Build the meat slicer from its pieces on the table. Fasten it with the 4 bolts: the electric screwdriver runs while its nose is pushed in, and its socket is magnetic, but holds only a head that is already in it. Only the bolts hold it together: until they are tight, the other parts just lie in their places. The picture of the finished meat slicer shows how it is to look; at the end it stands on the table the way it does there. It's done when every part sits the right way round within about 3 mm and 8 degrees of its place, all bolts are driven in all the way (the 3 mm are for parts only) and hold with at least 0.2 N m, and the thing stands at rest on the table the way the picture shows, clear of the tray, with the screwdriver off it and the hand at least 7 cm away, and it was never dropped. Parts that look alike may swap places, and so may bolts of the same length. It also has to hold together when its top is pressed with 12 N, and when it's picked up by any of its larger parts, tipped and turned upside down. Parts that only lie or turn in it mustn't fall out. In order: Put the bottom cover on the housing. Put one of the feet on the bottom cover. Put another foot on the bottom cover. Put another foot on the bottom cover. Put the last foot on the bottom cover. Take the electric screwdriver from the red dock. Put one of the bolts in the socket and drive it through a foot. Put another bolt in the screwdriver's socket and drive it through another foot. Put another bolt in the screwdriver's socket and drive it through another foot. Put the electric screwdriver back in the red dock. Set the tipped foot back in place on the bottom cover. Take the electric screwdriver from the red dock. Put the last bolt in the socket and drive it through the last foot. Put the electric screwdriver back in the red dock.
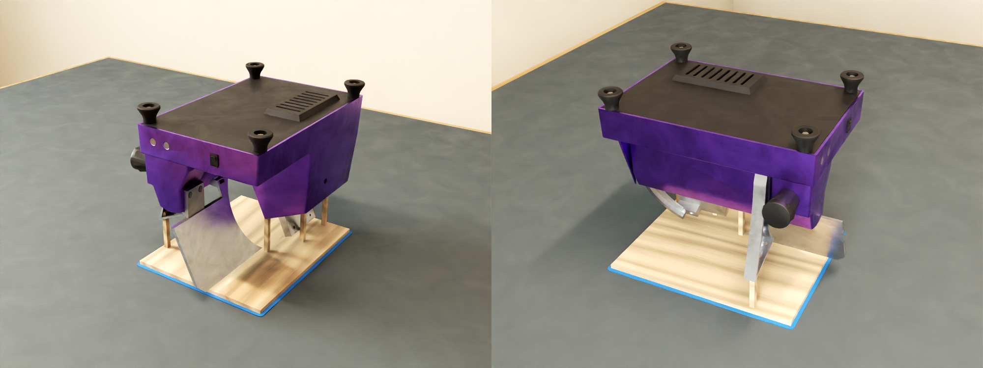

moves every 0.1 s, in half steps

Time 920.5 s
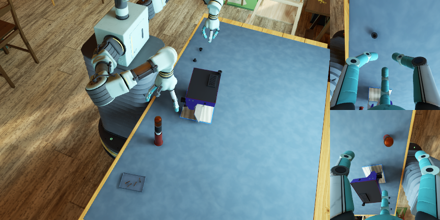C552 R502740454500600500441500581142t500418647i571541647m429541647e440696425 L574784618499600499591501542039t500527646i524486647m476486647e534722677

L493544623502506500500
L491544621502506500500e430516552
L491542621500506500500
L493542623
L491544623500504500500
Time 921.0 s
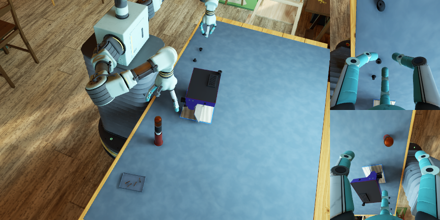C552 R502740454500600500441500581142t500418647i571541647m429541647e440696425 L573794646499600499592501538039t500527646i524486647m476486647e519726689

L489546621502506500500
L490540615
L491536605502506498500
L493528585
L495518561
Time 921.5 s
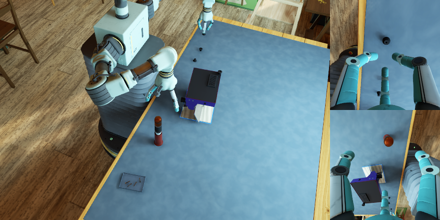C552 R502740454500600500441500581142t500418647i571541647m429541647e440696425 L572802667500600499594501535039t500527646i524486647m476486647e508728694

L495510537
L496502518500500500500
hold
hold
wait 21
L498498500t500501500i499501499m501501499
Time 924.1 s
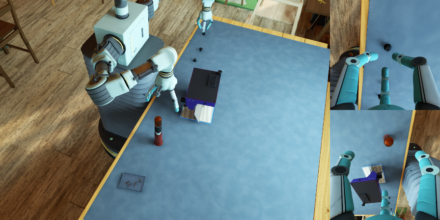C552 R502740454500600500441500581142t500418647i571541647m429541647e440696425 L571803671500600499594501535039t500527646i524486647m476486647e507729695

L502504504t500500501i499500500
L505514508t500498501i498501500m503502500
L509528513t500498499i497502499m503502499
L512538517t500494498i491505497m508505497
L511542515t500492497i489507496m511506496
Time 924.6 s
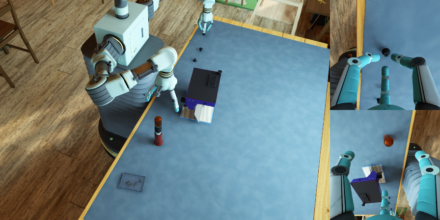C552 R502740454500600500441500581142t500418647i571541647m429541647e440696425 L573808673500600499594501535026t500523645i518490645m482490645e509729694

L507540511t500493497i490506496
L503532506t500494498m507504497
L500526504t500504503i508495504m492496504
Lm491495504
L498508500i510494504m490494504
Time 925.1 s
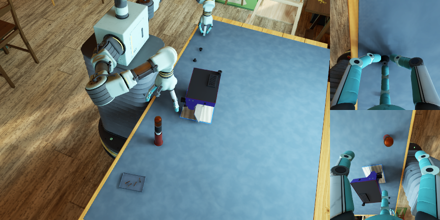C552 R502740454500600500441500581142t500418647i571541647m429541647e440696425 L574814674500600499594501535024t500521646i517490646m483491646e511729693

Li504498501m496497501
Lt500501500i501499500m499499500
hold
Lt500495500i495503500m504502500
hold
Li495503500m504502500
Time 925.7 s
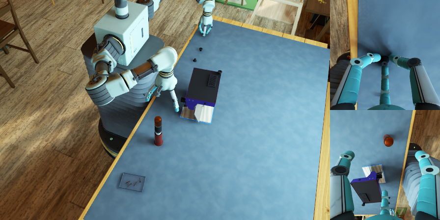C552 R502740454500600500441500581142t500418647i571541647m429541647e440696425 L574815674500600499594500535023t500519647i517490647m482490647e511729693

Lt500498499i497502499m503502499
Lt500494498i493504497m507504497
Lt500491496i490506494m510506495
Li491505495m509505496
Lt500494497m508505496
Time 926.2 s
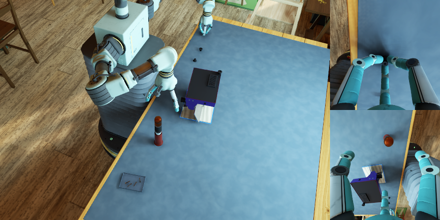C552 R502740454500600500441500581142t500418647i571541647m429541647e440696425 L574815674500600499594500535012t500514645i512493645m487493645e511729693

hold
hold
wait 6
Li493504497
hold
hold
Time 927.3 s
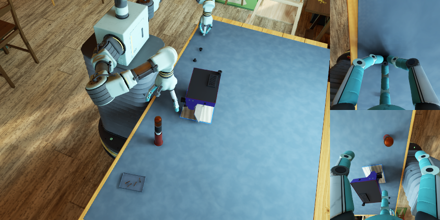C552 R502740454500600500441500581142t500418647i571541647m429541647e440696425 L574815674500600499594500535012t500514645i512493645m487493645e511729693

hold
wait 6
R498498500502496498500t500503501i497498501m503498501
R500496504506490497500t500507502i491495503m509495503 L498492500m508504496
R503496510511478493500t500516504i479488506m521488506 L498484500t500495498
R508492517519464488500t500529504i462478504m538478504 L498470498
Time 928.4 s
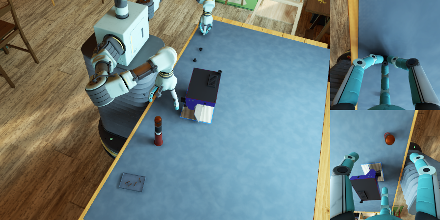C552 R503740456502600504435498576117t500431650i556532651m444532651e440697425 L574814674500600499594500535012t500514645i512494645m488493645e511729693

R514492525526448482500t500527502i464479500m536479500 L495456494500502500500
R521490532532434475500t500528498i464479492m536479492 L493442485498504502500
R525490534535424467500t500485496i514508495m486508495 L491432469492508503500
R527488536535422461500t500485496i527516497m473516497 L489430449488514505500
R527488534532422455500t500493496i521512498m479512498 L485432427483522508500
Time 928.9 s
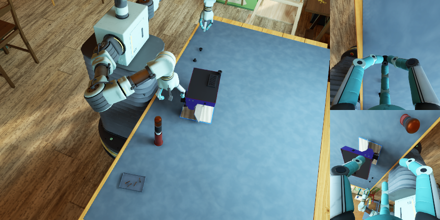C552 R508738463513595529407502537092t500440648i545526648m455526648e438703423 L573802669498600495595503530012t500514645i512494645m488493645e509728694

R527490536532424449500t500501498i510506498m490506498 L482434409479526508500
R527490538529424443500t500506499i498499499m502499499 L479436397475530508500
R525488538529428437500t500504500i495497500m505497500 L478436389472532506500
R525488538526432433500t500514499i483490498m517490498 L478436389470532507500
R523488536524436432500t500526496i468482492m532482492 L478436391470532505500
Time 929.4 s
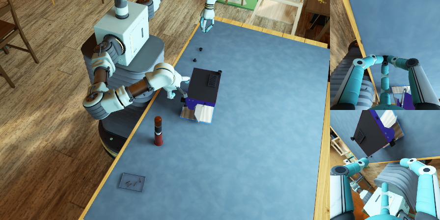C552 R515736472526578557408538491071t500454646i537521646m463521646e435712420 L569790647490597479599511508012t500514645i512494645m488493645e512727693

R523490536520440428500t500528494i467481489m533481489 L479434393470532505500
R525490538519444422500t500532489i466481483m534481483e492540495 L479434393470532503500
R525490538517448418500t500520494i482489492m518489492 L479436393470530503500
R525490538516452414500t500487507i520511511m480511511 L478436391470530501500m507505496
R526494542517460416500t500483510i520513513m480513513 L478438391468528501500
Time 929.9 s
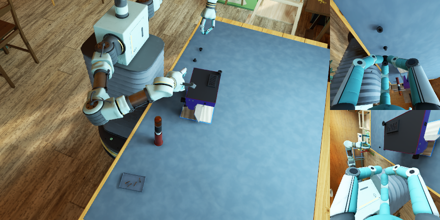C552 R520734479535555576445578470008t500484641i509504638m491504638e433720419 L566778627483592464598512486012t500514645i512494645m488493645e518725689

R528498550521468422500t500486506 L478438391468528499500
R534498565526480433500t500499500i505504502m495504502 L479438393468528499500
R542500585535488445500i501501500 L477438394468528497500e540484472
R542500593538494458500 L477438394465526495500
R540500591540498470500t500499500 L479436393465526495500
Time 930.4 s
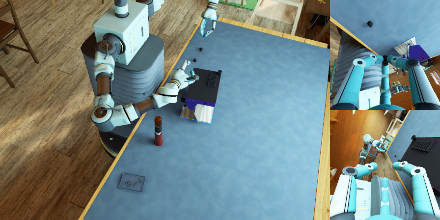C552 R529733496540518590492598484041t500472646i525514646m475515647e438732420 L561764602475581447593504463011t500514645i511494645m487493645e525723685

R531500576534500481500 L480438391465524493500e543486464
R523498556527502488500 L480438391465524493500
R513498535519502492500 L480438389465522493500
L478438389465522491500
L478440389463522491500e546488454
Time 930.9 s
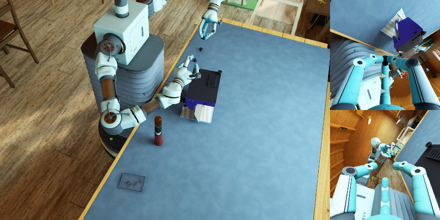C552 R533732505542500591499600500042t500471646i525514646m475515647e445743422 L557752579469568434585488448011t500514645i511494645m487493645e534720677

L476440392463520489500i493503497m508504496
L478438391463520489500
L476436390463518487500
L476438388461518487500
L476442388461516489500
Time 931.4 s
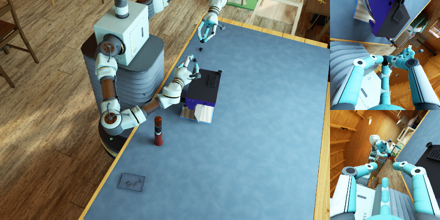C552 R533732505542500591499600500042t500471646i525514646m475515647e445744422 L553739556464552423575467443011t500514645i511493645m488493645e544719667

L474450388459512494500
L468462388456508500500
L458476389452504506500e539548438
Re504494498 L448488388449502513500
L446498394449500519500
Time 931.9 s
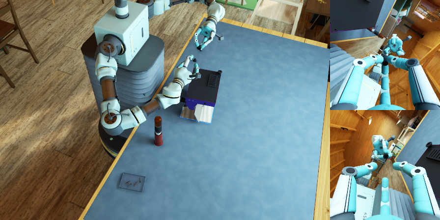C552 R533732505542500591499600500042t500471646i525514646m475515647e445744422 L547733535459529413573453450011t500514645i511493645m488493645e553726654

L449502404454500520500
L461500423461498517500
L473500444471498513500
L483500467481498508500
L491498485
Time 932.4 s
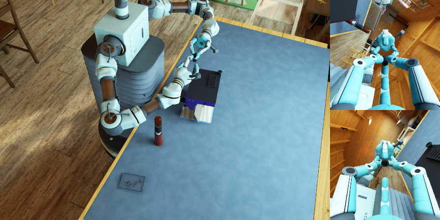C552 R533732505542500591499600500042t500471646i525514646m475515647e445743422 L540732519458501409578450463011t500514645i511493645m488493645e556742642

hold
Li494504496
hold
hold
hold
hold
Li494503497
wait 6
Lm507505496
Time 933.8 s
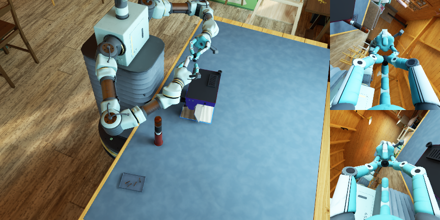C552 R533732505542500591499600500042t500471646i525514646m475515647e445743422 L539732519458500409579450464011t500514645i511494645m488493645e556744642

hold
hold
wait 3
R501498508
R505498516
R511498529
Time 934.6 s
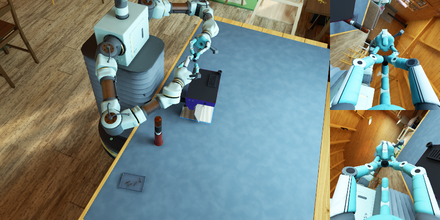C552 R533732506541500591499600500042t500471646i525514646m475515647e446743422 L539732519458500409579450464011t500514645i511494645m488493645e556744642

R516498541
R516498545
R516498543
R513496533
R508496525500500498500
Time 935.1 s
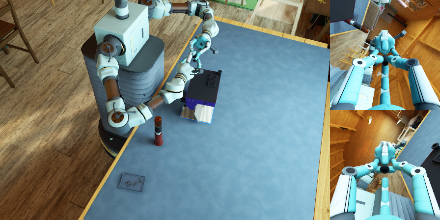C552 R536732513541500591499600500042t500471646i525514646m475515647e453743424 L539732519458500409579450464011t500514645i511494645m488493645e556744642

R503498516
Lt500494497
hold
hold
Rt500506500i495497500m506496500
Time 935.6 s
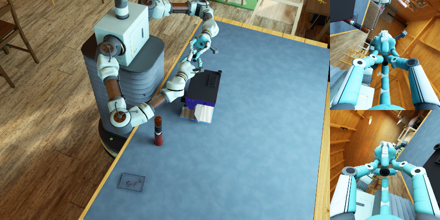C552 R537732515541500591500600500042t500471646i525514646m475515647e454743424 L539732519458500409579450464011t500513645i511493645m488493645e556744642

Rt500511500i490494500m510494500 Lt500495498
Rt500511500i490494500m511494500
Rt500502500i497498499m503498499
Rt500504498i494497497m506496497
Ri495497497m505497497 Li495504497
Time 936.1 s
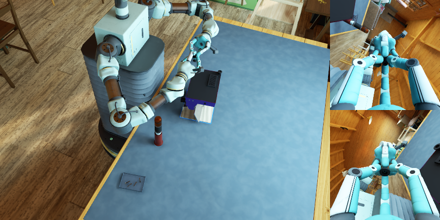C552 R537732515541500591500600500021t500480646i516509646m484509646e454743424 L539732519458500409579450464011t500514645i511493645m488493645e556744642

Rt500505498i494496497m506497497
Ri495497498
Rm505497498
Lt500494497i494503497m507504496
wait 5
Lt500495498
Lt500498499i498501499m503502499
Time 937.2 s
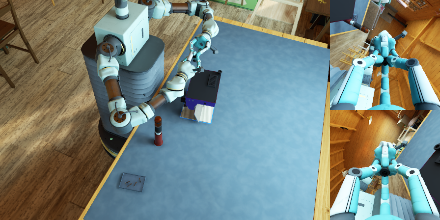C552 R538732515541500591500600500019t500481646i515509646m486508646e454743424 L539732519458500409579450464011t500513645i511494645m488493645e556744642

Lt500501500i501500500m499500500
Lt500502500i502499500m498499500
Lt500503500i502499500m497498500
Lt500504500i503498500m497498500
Lt500506501i505497501m496497501
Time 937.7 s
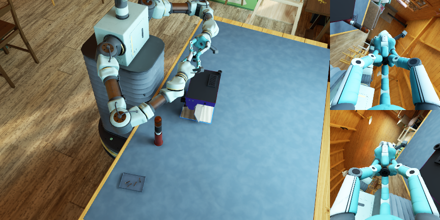C552 R537732515541500591500600500019t500481646i515509646m486508646e454743424 L539732519458500409579450464018t500517645i514492645m485491645e556744642

Lt500506501i506496501m496498501
Lm496498501
Li503498501
Lt500501500m498499501
L498498504
L503498510
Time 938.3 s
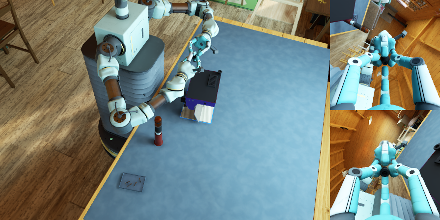C552 R537733515541500591500600500019t500481646i515509646m486508646e454743424 L539732519458500409579450464030t500523646i520488647m480488646e556744642

L510496525
L518496543
L523496552
L523498552
L517498539
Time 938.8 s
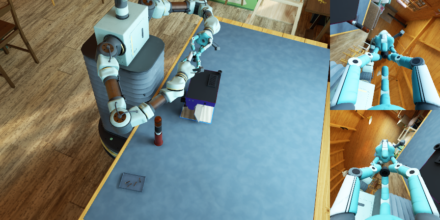C552 R537732515541500591500600500019t500481646i515509646m486508646e454743424 L543732526458500409579450464031t500523646i520488647m480488647e553744648

Ri495497498 L510498521
hold
hold
hold
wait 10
R498498500496500502500 L498498504502500500500
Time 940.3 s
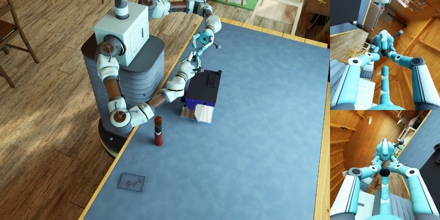C552 R537733515541500591500600500019t500481646i515509646m486508646e454743424 L545732529458500409579450464031t500523646i520488647m480488647e552745650

R496502496493500507500 L501498510508500501500
R495506488485500513500m504496498 L506498524520500504500
R490514479474500524500 L510498543537498507500
R487520469461502536500 L514500563553496507500
R484526459450506545500m505497498 L517500579565492508500e480384548
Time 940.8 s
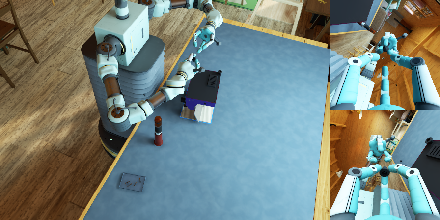C552 R537735512540516590488599488019t500481646i515509646m485508646e453733423 L546733534459514410580459457031t500523646i520488647m480488647e552735655

R484530453442508551500 L522502588575488509500
R483532449438512554500 L526502592579484509500
R483538449437514556500 L528508594581478509500
R485538449435518554500 L528506594583474507500
R488538451432520552500m505498498 L530502594583470505500
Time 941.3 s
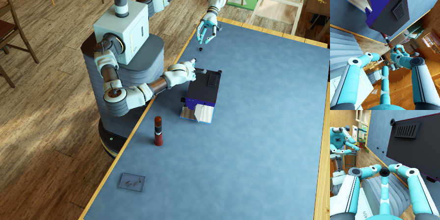C552 R533744502531563571453575453018t500481646i515509646m485508646e454708424 L551736553466556425588490453031t500523646i520488647m480488647e547714662

R488540451430522550500 L528500594580468501500
R486540451430524546500e556398563 L526500592578464497500e485424487
R486538453430524544500 L524502590576462493500
R486536455433524540500 L524504590574460491500
R487530461437522534500 L524502590571458488500
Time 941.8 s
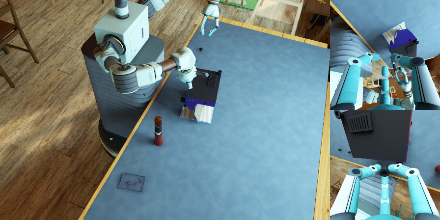C552 R530754491512595528426528438018t500482646i515508646m486508646e465688436 L558738573481589458597510477031t500523646i520488647m480488647e543700662

R489526467448518527500m504497498 L524502586569458484500
R492520477460514520500 L521504578563462482500
R495514484475510512500 L516504565551468483500
L510502547537476487500
R496502496494502503500m505497498 L504500528523486490500
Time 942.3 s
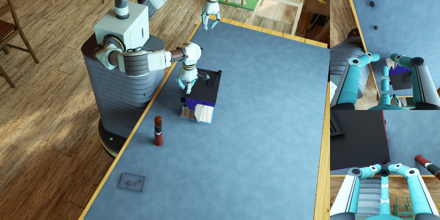C552 R529759485500600501418501442018t500482646i515508646m486508646e473680445 L563740590497600494600504506031t500523646i520488647m480488647e540690659

L501498514514492495500
hold
hold
hold
hold
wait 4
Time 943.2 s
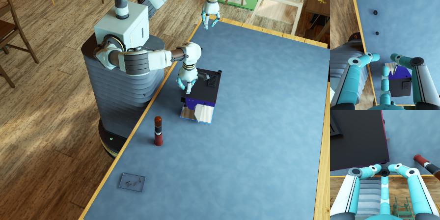C552 R529759485500600500418500442018t500482646i515508646m486508646e473679446 L563740592499600500600501509031t500523646i520488647m480488647e540688658

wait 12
R498500498
R502506498
R506514495
R508524495
R509530493m505498497
R506532495
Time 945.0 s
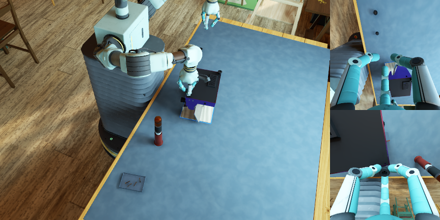C552 R530762485500600501418500442018t500482646i515508646m486508646e475682446 L563740592499600500600501509031t500523646i520488647m480488647e540688658

R504530498
R500524498
R498518500m504497498
hold
R498506500
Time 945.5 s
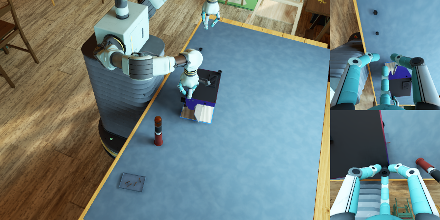C552 R531767484500600500418500442018t500482646i515508646m486508645e477685445 L563740592499600500600501509031t500523646i520488647m480488647e540688658

hold
hold
Rt500503499
hold
hold
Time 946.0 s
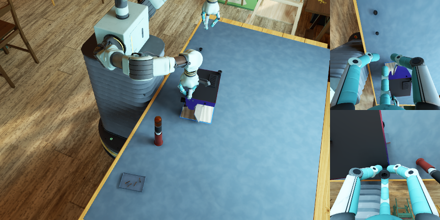C552 R531768484500600500418500442013t500484645i512507645m488506644e477685445 L563740592499600500600501509031t500523646i520488647m480488647e540688658

Ri497499499m503499500
hold
Ri497498499m503499499
Rt500502500
Rt500501500i499499499m502499499
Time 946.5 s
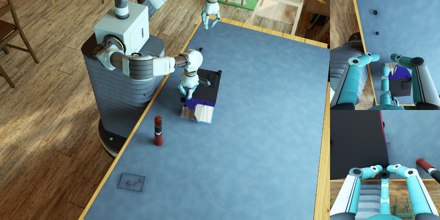C552 R531768484500600500418500442012t500484645i512507645m489506645e477685445 L563740592499600500600501509031t500523646i520488647m480488647e540688658

Rt500500499i500501500m499500500
Rt500498500i501501500m498501501
Rt500497500i502502500m497502500
hold
Ri503502500m497502500
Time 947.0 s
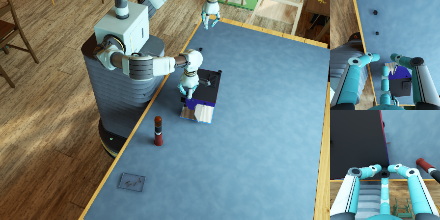C552 R531768484500600500418500442018t500481645i514509645m486508645e477685445 L563740592499600500600501509031t500523646i520488647m480488647e540688658

Rt500498501i503502501m496502501
Rt500498501i503502501
Rt500493501i507504501m493504501
Rt500493501
Ri505502501m495503501
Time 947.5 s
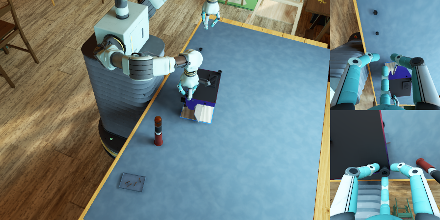C552 R531768484500600500418500442033t500475646i521513646m479512646e477685445 L563740592499600500600501509031t500523646i520488647m480488647e540688658

hold
R496494500
R496488500
R494476501
R492460501e491476509
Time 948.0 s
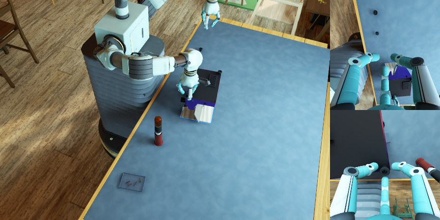C552 R531767484500600500418500442037t500473647i523513647m477513647e477684445 L563740592499600500600501509031t500523646i520488647m480488647e540688658

R490454503
R486454505
R489466507
R490478505
hold
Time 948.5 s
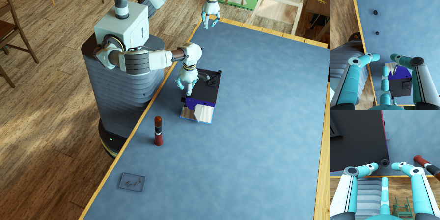C552 R529759485500600500418500442037t500473647i523513647m477513647e474679446 L563740592499600500600501509031t500523646i520488647m480488647e540688658

hold
hold
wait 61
R493494495500506500500 L494506501
R487490487500516500500 L492518501t500501500i501499500m499499500
R474482474500538500500 L488540503
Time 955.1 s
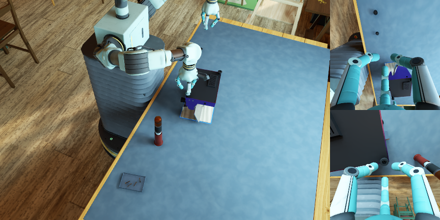C552 R529758485500600500417500445037t500473647i523513647m477513647e473679446 L563741592499600500600501509031t500524646i520488647m480488647e540689658

R460474459500558500500 L484564505t500502500i502499500e507530511
R447464446500580500500 L479588510m499500500
R436458435500594500500 L473608512m499499500
R432454430500606500500e412502458 L471618515
R431452424500610500500 L473622516t500501500i501499500m499499500
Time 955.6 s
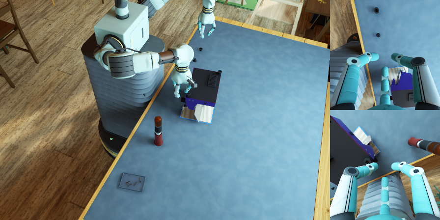C552 R520753475500600501401500488037t500473647i523513647m477513647e458677439 L560757593499600500600501510035t500526646i522487647m478487647e542698662

R431452424500612500500e410520458 L474624518
R431452426500610502500 L474626518t500502500i501499500m498500500
R434456434500604502500e421524471 L471626517t500501500
R438458439498594502500e431528472 L469626515t500501500i501500500m499499500
R452466454498574502500 L471618515i501500500
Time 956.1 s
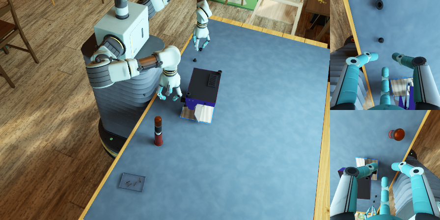C552 R505743459501600501424500565037t500473647i523513647m477513647e440681432 L554785597499600500600501510038t500527646i523486647m476487647e544711665

R465476467498552500500 L473604512
R480486482500530500500 L479580510
L485558507
L490534505
hold
